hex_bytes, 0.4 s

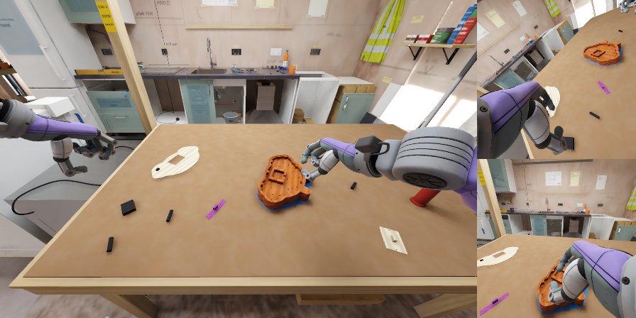R 168 273 324, -54 82 20, 15 -14 98, 9, tips 17 30 115, 18 65 109, 6 44 71, -10 40 63. L -337 245 301, 0 100 -1, -42 -1 -91, 21, tips 16 -21 108, 17 -71 107, 6 -43 72, -10 -40 64. Base. Head 0 37. Camera 1261, 0 60 80, 100 0 0

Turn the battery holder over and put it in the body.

99283FA557A3B1D6E69F88037F37FE80481181F80080080C80080080067C76EB9D8157EEA34B208078738027F17768218007FF8218007FF822800800800800800
